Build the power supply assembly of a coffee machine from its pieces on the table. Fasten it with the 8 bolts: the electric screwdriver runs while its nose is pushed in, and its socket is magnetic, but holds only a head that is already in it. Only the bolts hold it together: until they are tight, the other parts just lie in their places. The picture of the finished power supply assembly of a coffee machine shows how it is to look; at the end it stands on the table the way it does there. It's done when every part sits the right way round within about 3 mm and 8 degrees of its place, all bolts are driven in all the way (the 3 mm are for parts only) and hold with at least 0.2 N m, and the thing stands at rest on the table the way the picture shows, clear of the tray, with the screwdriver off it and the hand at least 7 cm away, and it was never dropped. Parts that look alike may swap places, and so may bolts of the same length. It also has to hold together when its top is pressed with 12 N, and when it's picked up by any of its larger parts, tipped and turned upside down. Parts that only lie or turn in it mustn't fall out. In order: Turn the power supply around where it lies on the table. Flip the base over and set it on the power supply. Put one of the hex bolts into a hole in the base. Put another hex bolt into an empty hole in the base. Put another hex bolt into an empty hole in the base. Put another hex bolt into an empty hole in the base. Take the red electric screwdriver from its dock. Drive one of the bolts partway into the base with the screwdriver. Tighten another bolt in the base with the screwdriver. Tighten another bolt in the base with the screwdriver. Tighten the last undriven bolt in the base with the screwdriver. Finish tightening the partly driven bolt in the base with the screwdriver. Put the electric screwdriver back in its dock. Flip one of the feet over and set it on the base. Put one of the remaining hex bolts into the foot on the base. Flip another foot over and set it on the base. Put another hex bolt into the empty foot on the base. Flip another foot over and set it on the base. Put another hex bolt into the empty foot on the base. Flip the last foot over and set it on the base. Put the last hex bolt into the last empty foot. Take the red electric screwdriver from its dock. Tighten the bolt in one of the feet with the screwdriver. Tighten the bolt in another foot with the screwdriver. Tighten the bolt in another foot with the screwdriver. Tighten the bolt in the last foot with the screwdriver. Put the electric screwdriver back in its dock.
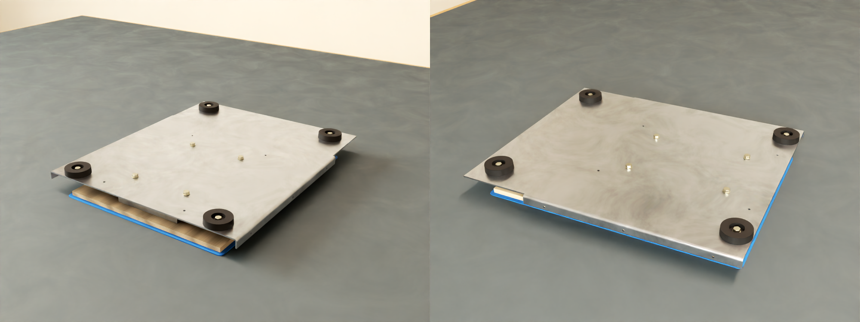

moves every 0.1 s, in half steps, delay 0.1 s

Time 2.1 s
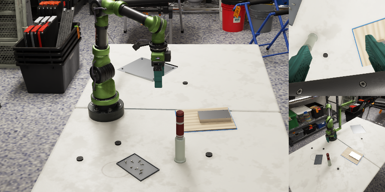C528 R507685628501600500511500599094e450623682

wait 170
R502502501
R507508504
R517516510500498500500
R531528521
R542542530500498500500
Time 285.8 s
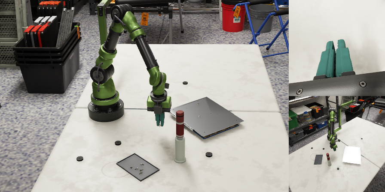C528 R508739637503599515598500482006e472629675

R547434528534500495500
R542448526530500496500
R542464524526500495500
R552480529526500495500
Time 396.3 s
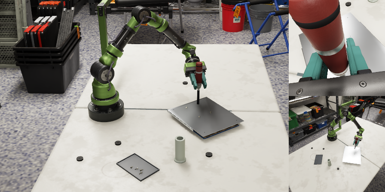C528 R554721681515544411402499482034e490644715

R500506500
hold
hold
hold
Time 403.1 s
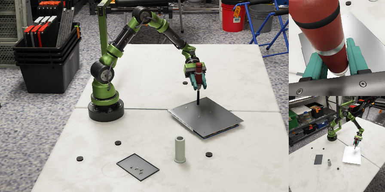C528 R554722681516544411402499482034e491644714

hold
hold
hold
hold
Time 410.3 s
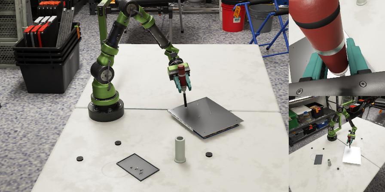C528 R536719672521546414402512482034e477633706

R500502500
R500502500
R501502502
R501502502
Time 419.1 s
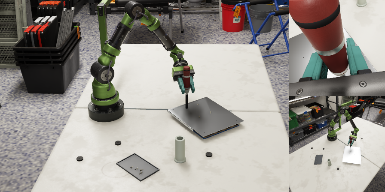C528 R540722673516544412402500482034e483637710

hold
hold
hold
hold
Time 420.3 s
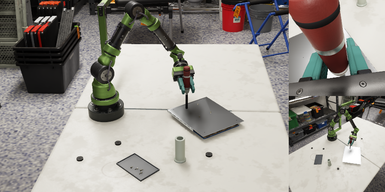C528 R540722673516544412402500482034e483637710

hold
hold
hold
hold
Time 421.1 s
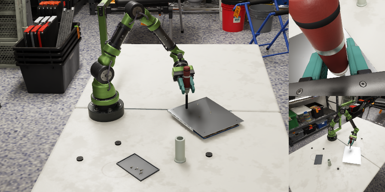C528 R540722673516544412402500482034e483637710

hold
hold
hold
hold
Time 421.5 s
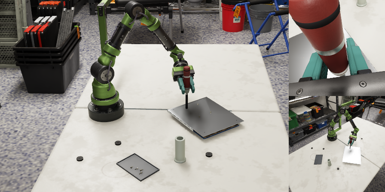C528 R540722673516544412402500482034e483637710

hold
hold
hold
hold
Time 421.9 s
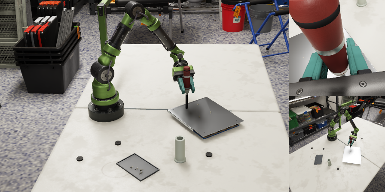C528 R540722673516544412402500482034e483637710

R501500502
R501494502
R501486502
R498478501
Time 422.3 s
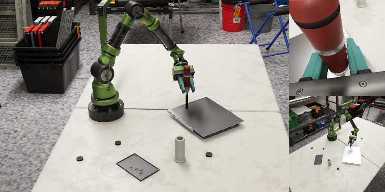C528 R540721673516544411402500482034e483637710

R505474496502502499500
R516478489500504500500
R531486479498508501500
R550492470500512500500
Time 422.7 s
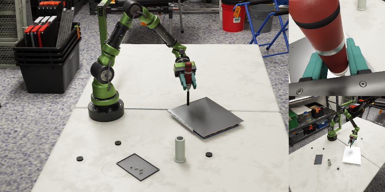C528 R542716672514544411401500484034e481635708

R562494462500516500500
R566494461499516498500
R557496465499512498500
R544498473500508500500
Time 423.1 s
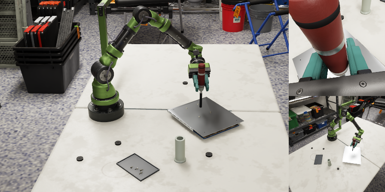C528 R555715663504544410400500496034e491642708

R527502486500504500500
R512508497
R504510501
R502508501500500500500
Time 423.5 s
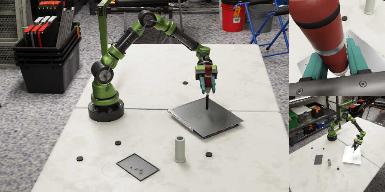C528 R560717661501544410400500499034e496647707

hold
hold
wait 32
R499500502498500499500
R498500507494500493500
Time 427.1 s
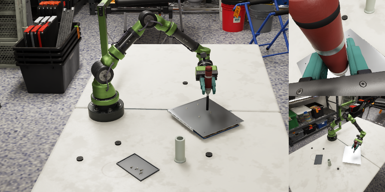C528 R561717661501544410400500499034e497647707

R497498511489500489500
R494498516482500486500
R495500518479500485500
R495500518481500484500
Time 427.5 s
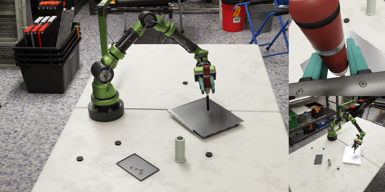C528 R560717663504536407400507499034e497649711

R494500516484500486500
R496502514487500489500
R498504509492500494500
R501502502
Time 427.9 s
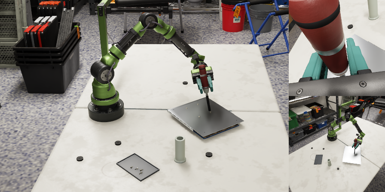C528 R559718666507522403402517497034e498652717

R501500498
R501502498
R501504498
R502504499
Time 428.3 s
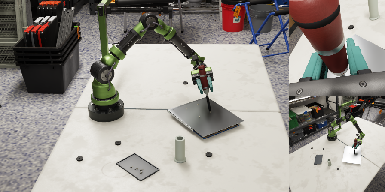C528 R559718667507521403402518497034e498653718

R502502499
R502500499
R502502499
R502502501
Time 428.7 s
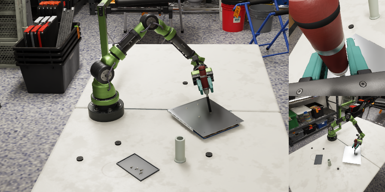C528 R559719666507521403402518497034e498654718

R501504502
R496504501
hold
R495502497
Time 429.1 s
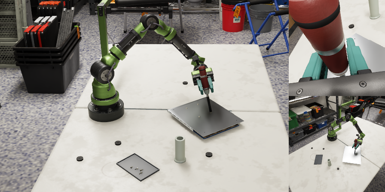C528 R559719667507521403402519497034e499654718

R499502496
R501502496
R501502498
R500504500
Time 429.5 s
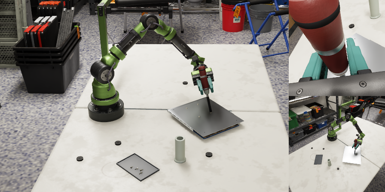C528 R559719666507522403402519497034e498654718

hold
R499506498
R499506498
R499506498
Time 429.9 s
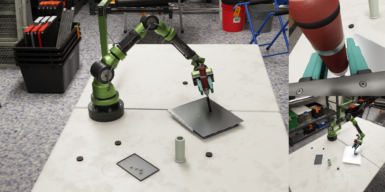C528 R559720666507521403402518497034e499654718

R499506498
R499506498
R499506498
hold
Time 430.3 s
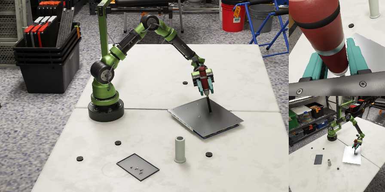C528 R559720666507521403402518497034e499654718

hold
hold
R500504500
R498502501
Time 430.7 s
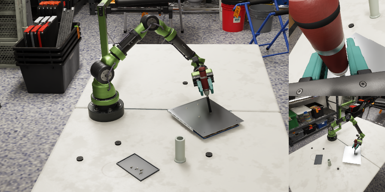C528 R559720666507521403402518497034e499655718

R501498498504500505500
R507496490511500509500
R510498485516502512500
R511500487514500513500
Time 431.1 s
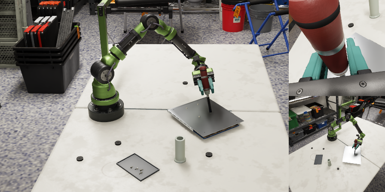C528 R560719665506525403401515498034e499653716

R513500486514500513500
R513500486516500512500
R513502486516500512500
R513502486514498513500
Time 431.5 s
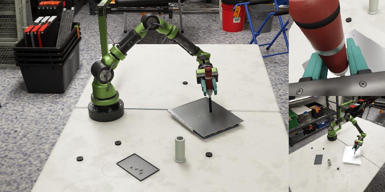C528 R563720662503537407400506499034e500651711

R509502489511498509500
R503500497505500503500
hold
hold
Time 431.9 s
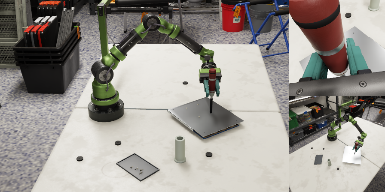C528 R565720660501544410400500499034e500651708

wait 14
R500500500
R500502500
R500504500
R500504500
R500506500
R500508500
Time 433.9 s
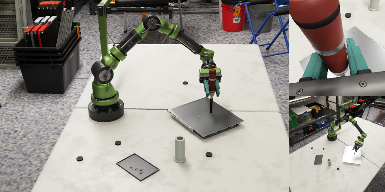C528 R565720660501544410400500499034e500651708

R500508500
hold
hold
R500508500
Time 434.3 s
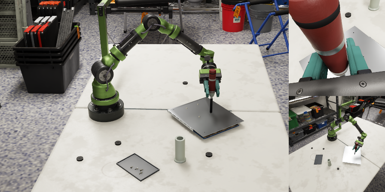C528 R565721660501544410400500499034e501651708

hold
hold
hold
hold
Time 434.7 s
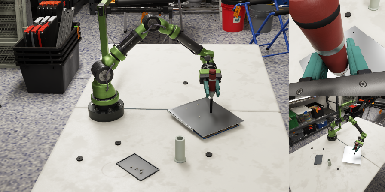C528 R565721660501544410400500499034e501651708

hold
hold
hold
R500508500
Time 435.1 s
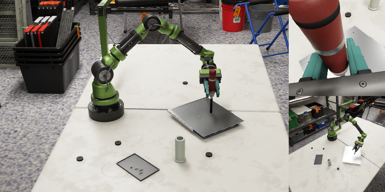C528 R565721660501544410400500499034e501651708

hold
hold
hold
hold
